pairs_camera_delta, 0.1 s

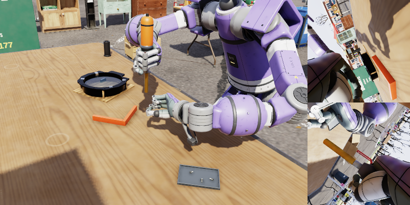R -61 -104 772, -63 47 -62, 77 47 -43, 0, tips 36 65 102, 20 36 72, 6 33 72, -9 29 68. L -28 24 911, -95 8 30, -23 44 -87, 0, tips 17 -40 106, 19 -53 108, 7 -43 69, -10 -41 61. Base. Camera 531, 2 -89 -45

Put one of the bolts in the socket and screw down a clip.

R: position x=+2 y=+9 z=+12 rotation rx=+0.4 ry=+0.1 rz=-0.3 thumb thumb_x=-2 thumb_y=+8 thumb_z=-5 index index_x=-1 index_y=+7 index_z=-18 middle middle_x=+0 middle_y=+9 middle_z=-15 ring ring_x=-1 ring_y=+11 ring_z=-18 | L: position x=-2 y=-1 z=-2 thumb thumb_x=+0 thumb_y=-2 thumb_z=-1 index index_x=+0 index_y=+2 index_z=-1 middle middle_x=+0 middle_y=+0 middle_z=+0 ring ring_x=+0 ring_y=+0 ring_z=+0
